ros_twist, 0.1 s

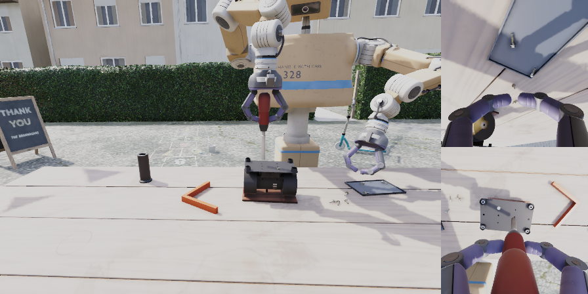R 471 -219 238, -3 0 -100, 1 -100 0, 23, tips 0 -20 130, 0 19 130. L 425 96 61, 29 -38 -88, 75 66 -3, 8, tips 0 13 130, 0 -12 130. Base. Camera 1154 -297 366, -96 -7 -28, -7 100 -2

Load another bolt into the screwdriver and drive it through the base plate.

right_twist: {linear: {x: 0.000, y: 0.000, z: 0.000}, angular: {x: 0.00, y: 0.00, z: 0.00}}
right_gripper: {position: 0.008}
right_thumb: {thumb_x: 0.000, thumb_y: 0.000, thumb_z: 0.000}
right_index: {index_x: 0.000, index_y: 0.000, index_z: 0.000}
left_twist: {linear: {x: -0.025, y: 0.030, z: -0.005}, angular: {x: 0.54, y: -0.35, z: -1.45}}
left_gripper: {position: 0.008}
left_thumb: {thumb_x: 0.000, thumb_y: 0.000, thumb_z: 0.000}
left_index: {index_x: 0.000, index_y: 0.000, index_z: 0.000}
cmd_vel: {linear: {x: 0.000, y: 0.000}, angular: {z: 0.00}}
